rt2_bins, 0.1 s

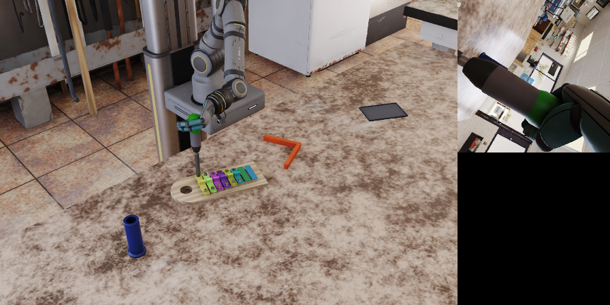R 382 -370 205, -47 -86 -19, 85 -50 17, 0, tips 12 37 101, 17 40 102, 4 36 101. Base. Camera 1393 -1051 967, -62 53 -58, 66 75 -3

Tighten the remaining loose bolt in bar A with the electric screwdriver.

0 129 129 153 128 128 128 255 128 128 128 128 128 128 128 128 128 128 128 128
